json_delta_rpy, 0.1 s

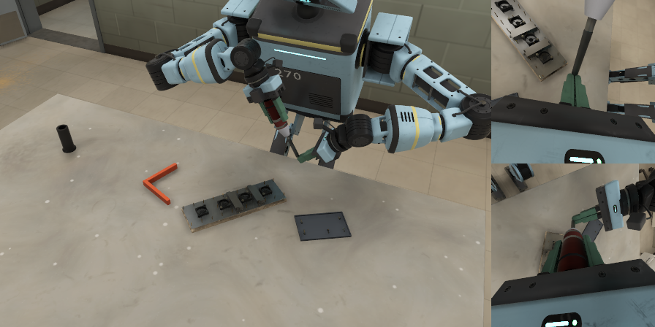R 381 15 246, 1 50 -87, 16 85 50, 36. L 381 101 122, 0 -72 -70, -100 -1 0, 1. Base. Camera 1352 357 921, -70 -32 -64, -42 91 0

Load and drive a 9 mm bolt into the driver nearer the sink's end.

{"right": {"grip": 0.24}, "left": {"position": {"x": -0.5, "y": 1.4, "z": -2.2}, "grip": 0.00}}
